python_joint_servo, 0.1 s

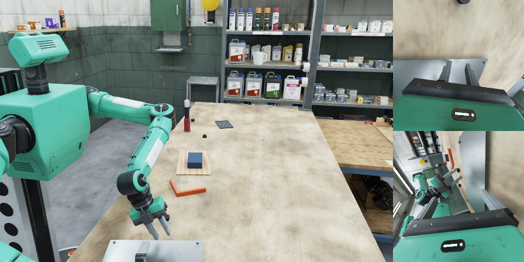R joints 78 59 -105 67 -10 87 -26, 582 -365 92, -19 95 -24, 5 -23 -97, 110. L joints 87 -8 -105 83 65 -82 18, 562 -170 46, 41 8 -91, 89 18 41, 34. Torso joints 556. Base. Camera 850 -977 720, -19 92 -35, 98 21 0
right.servo_j([1.360, 1.036, -1.832, 1.170, -0.173, 1.525, -0.454])
right.gripper.move(0.110)
left.servo_j([1.523, -0.144, -1.830, 1.444, 1.127, -1.425, 0.313])
left.gripper.move(0.034)
torso.move(0.556)
base.move(0.000, 0.000, 0.000)

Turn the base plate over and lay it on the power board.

right.servo_j([1.346, 1.030, -1.830, 1.175, -0.175, 1.510, -0.466])
